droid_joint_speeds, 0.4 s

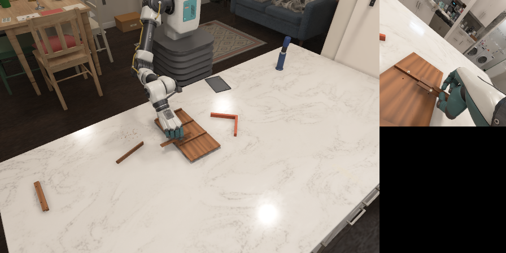R joints 28 33 85 32 -62 0, 596 -446 52, 16 0 -99, 99 -5 16, 0, tips 18 35 107, 19 55 108, 6 44 67, -10 42 59, -21 41 53. Torso joints 276. Base. Camera 1267 -866 832, -60 44 -67, 59 80 -1

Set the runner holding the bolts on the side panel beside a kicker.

[-0.07, -0.33, 0.23, -0.40, -0.07, 0.14, 1.00, 0.000, 0.000, 0.000, 0.000, 0.000, 0.000, 0.000, 0.000, 0.000, 0.000, 0.000, 0.000, 0.000, 0.000, 0.000, 0.000, 0.000, 0.000, 0.000]
